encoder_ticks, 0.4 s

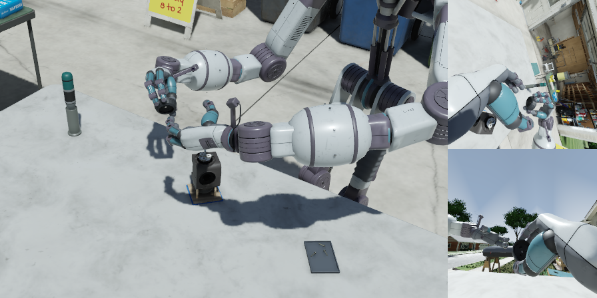R joints 21 16 4 91 108 -48 -52, 728 -177 282, 41 84 -35, 59 4 81, 55, tips 22 20 153, 33 95 155, 9 96 154. L joints 75 35 -78 74 140 -45 32, 757 -23 339, -45 -89 -9, -80 36 48, 82, tips 21 -7 153, 33 -109 155, 9 -109 154. Torso joints 563. Base. Camera 1482 913 1112, -54 -59 -60, -76 64 5
2291,2226,2092,3079,3273,1503,1461,55,22,20,153,33,95,155,9,96,154,2901,2451,1158,2889,3640,1532,2411,82,21,-7,153,33,-109,155,9,-109,154,563,0,0,2048

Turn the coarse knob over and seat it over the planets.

2292,2162,2105,3062,3456,1496,1341,40,23,31,152,33,90,154,9,90,153,2866,2406,1190,2888,3629,1567,2455,82,21,-7,154,33,-109,155,9,-110,154,563,0,0,2048
